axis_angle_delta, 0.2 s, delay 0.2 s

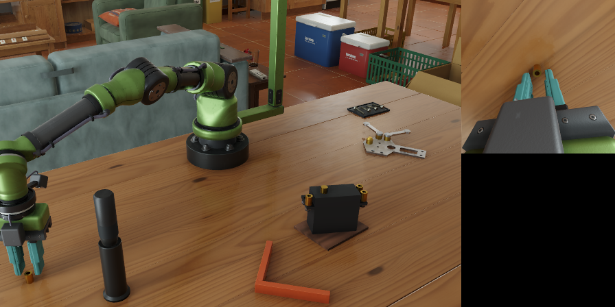R 230 -554 28, 0 -1 -100, -50 -86 1, 24. Camera 1062 -653 647, -74 49 -46, 55 84 0

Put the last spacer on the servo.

position: 0.0 0.0 -0.8
